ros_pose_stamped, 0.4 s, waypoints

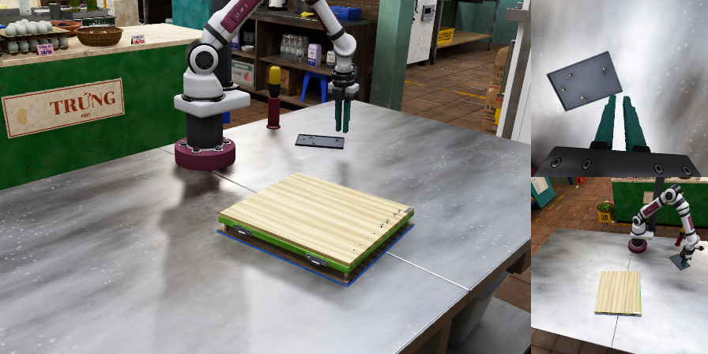R 201 359 69, -2 11 -99, 98 19 0, 12. Camera 1113 -875 559, -65 65 -40, 70 71 2
pose: {position: {x: 0.2015, y: 0.3591, z: 0.0686}, orientation: {x: -0.637, y: -0.769, z: -0.036, w: 0.045}}
gripper: {position: 0.0121}

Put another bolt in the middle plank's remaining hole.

pose: {position: {x: 0.1550, y: 0.4010, z: 0.0323}, orientation: {x: -0.593, y: -0.805, z: 0.000, w: 0.002}}
